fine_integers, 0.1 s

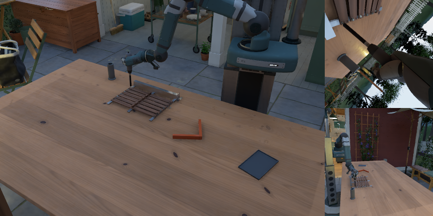R 54 -680 170, -57 -81 -15, 82 -56 -12, 0, tips 35 62 104, 20 36 69, 5 35 71. Base. Camera 1469 41 880, -79 -28 -55, -32 95 -1
5364,-67950,17020,17613,10582,-16095,0,3477,6213,10367,1978,3611,6925,547,3511,7080,0,0,0

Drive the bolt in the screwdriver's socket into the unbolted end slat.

5402,-67849,16896,17654,10605,-16048,0,3458,6488,10250,2008,4610,5847,577,4211,5381,-1,0,0
